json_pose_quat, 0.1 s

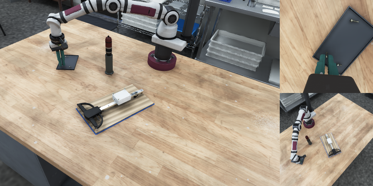R 377 -429 787, -3 -5 -100, -89 45 0, 6. Camera 1030 378 1448, -68 -33 -66, -50 86 8
{"arm": {"position": [0.377, -0.429, 0.787], "rotation": [0.026, 0.526, -0.850, 0.016], "gripper": 0.006}}

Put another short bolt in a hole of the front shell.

{"arm": {"position": [0.389, -0.408, 0.814], "rotation": [0.067, 0.604, -0.794, 0.022], "gripper": 0.003}}
